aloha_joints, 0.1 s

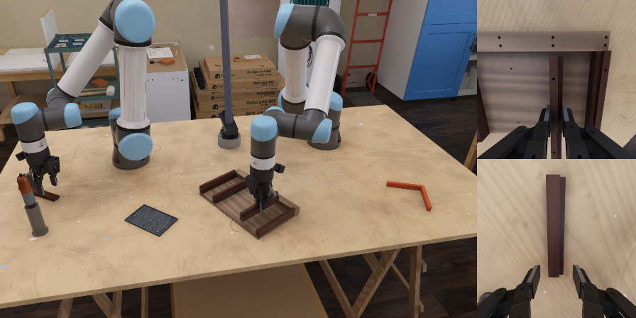R joints -77 -7 144 137 90 -132, 263 -693 817, 0 0 -100, -83 56 0, 50. L joints 30 25 103 129 90 149, 506 11 824, 0 1 -100, 87 49 0, 15. Camera 1469 -268 1615, -83 18 -53, 20 98 1
[0.516, 0.440, 1.802, 2.247, 1.564, 2.604, 0.17, -1.337, -0.124, 2.519, 2.396, 1.571, -2.311, 0.59]

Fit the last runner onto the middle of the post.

[0.513, 0.455, 1.820, 2.284, 1.560, 2.600, 0.00, -1.338, -0.124, 2.520, 2.397, 1.570, -2.312, 0.59]
